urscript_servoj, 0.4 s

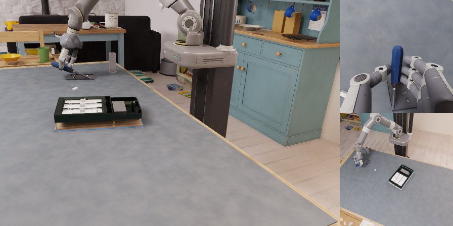R joints 28 40 -6 99 16 28 56, 624 -334 71, 32 -10 -94, -41 -91 -4, 21, tips 0 -23 175, 30 22 178, 0 21 178, -30 20 177. Torso joints 704. Base. Camera 809 1403 490, -40 -84 -37, -91 41 5
servoj([0.4893, 0.6981, -0.1098, 1.7284, 0.2765, 0.4833, 0.9711])
rq_move(220)
set_thumb([0.000, -0.023, 0.175])
set_index([0.030, 0.022, 0.178])
set_middle([0.000, 0.021, 0.178])
set_ring([-0.030, 0.020, 0.177])
set_torso([0.704])
set_base([0.000, 0.000, 0.0000])

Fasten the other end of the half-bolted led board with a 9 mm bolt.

servoj([0.4958, 0.6770, -0.1044, 1.7635, 0.2860, 0.4669, 0.9669])
rq_move(245)
set_thumb([0.000, -0.006, 0.168])
set_index([0.030, 0.014, 0.175])
set_middle([0.000, 0.011, 0.175])
set_ring([-0.030, 0.008, 0.173])
set_base([0.000, 0.000, -0.0003])
